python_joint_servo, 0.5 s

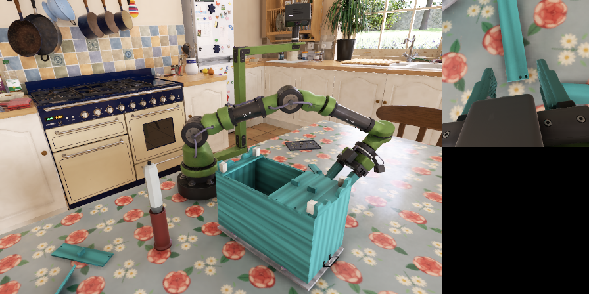R joints -48 66 1 50 -64 134 112, 331 299 45, -25 -64 -72, -93 36 0, 58. Camera 718 -415 500, -75 53 -39, 59 80 -5
arm.servo_j([-0.844, 1.157, 0.014, 0.873, -1.124, 2.333, 1.960])
arm.gripper.move(0.058)

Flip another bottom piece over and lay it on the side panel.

arm.servo_j([-0.832, 1.183, 0.033, 0.901, -1.078, 2.244, 2.036])
